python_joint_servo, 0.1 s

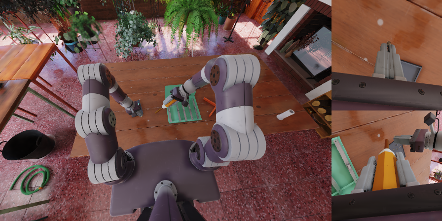R joints 4 -1 48 98 54 53 -45, 382 -67 1004, -1 65 -76, 0 76 65, 35. L joints 3 49 13 104 49 26 -37, 425 138 823, -5 -33 -94, -23 92 -31, 2. Torso joints 716. Base. Camera 9 -8 1575, 49 -6 -87, -12 -99 0
right.servo_j([0.071, -0.010, 0.843, 1.706, 0.940, 0.924, -0.782])
right.gripper.move(0.035)
left.servo_j([0.061, 0.848, 0.230, 1.822, 0.853, 0.452, -0.647])
left.gripper.move(0.002)
torso.move(0.716)
base.move(0.000, 0.000, 0.000)

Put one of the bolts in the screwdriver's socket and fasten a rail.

right.servo_j([0.072, -0.029, 0.853, 1.700, 0.931, 0.933, -0.768])
right.gripper.move(0.025)
left.servo_j([0.057, 0.814, 0.247, 1.889, 1.014, 0.444, -0.438])
left.gripper.move(0.000)
torso.move(0.712)
